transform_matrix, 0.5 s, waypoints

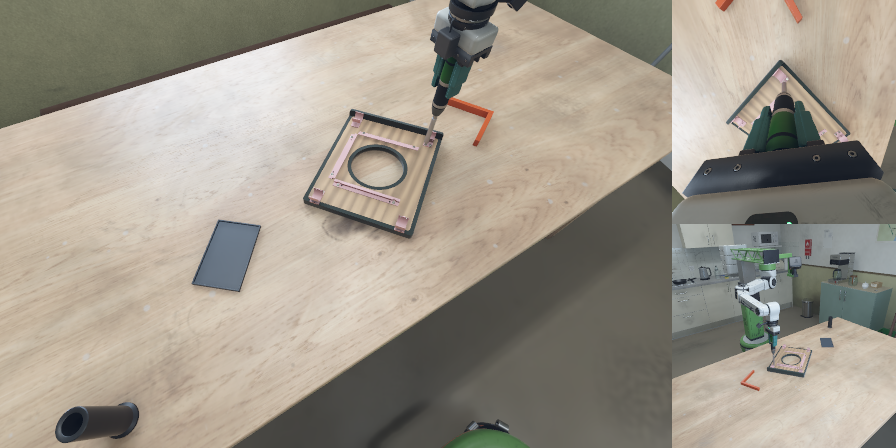R 848 -306 196, 4 -8 -100, -100 -3 -4, 31. Base. Head -31 59. Camera 500 160 561, 44 -27 -86, -52 -85 0
matrix: 0.024 -0.999 0.043 0.848 -0.996 -0.028 -0.081 -0.306 0.082 -0.041 -0.996 0.196; gripper: 0.031
base: 0.000 0.000 0.000
head: -0.546 1.033

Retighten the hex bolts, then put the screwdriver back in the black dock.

matrix: 0.024 -0.999 0.043 0.849 -0.996 -0.028 -0.082 -0.308 0.083 -0.041 -0.996 0.189; gripper: 0.000
